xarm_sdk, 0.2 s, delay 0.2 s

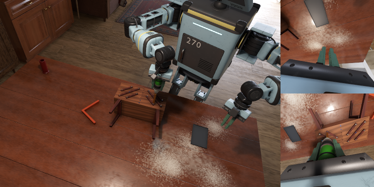R 457 -51 296, 0 -1 -100, 35 -94 1, 37. L 406 329 252, 34 -5 -94, 17 98 1, 12. Base. Camera 1142 270 1019, -59 -36 -73, -60 79 9
right.set_servo_cartesian([456.6, -51.4, 296.4, 179.6, 0.4, 20.4])
right.set_gripper_position(288)
left.set_servo_cartesian([406.4, 328.6, 252.1, 179.6, 20.1, 169.8])
left.set_gripper_position(93)
base.move(0.0, 0.0, 0.0)

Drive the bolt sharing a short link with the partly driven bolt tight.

right.set_servo_cartesian([453.6, -52.0, 295.1, 178.6, -1.1, 30.5])
right.set_gripper_position(0)
left.set_servo_cartesian([406.2, 328.5, 252.2, 179.6, 20.1, 169.8])
base.move(0.0, -0.2, 0.0)
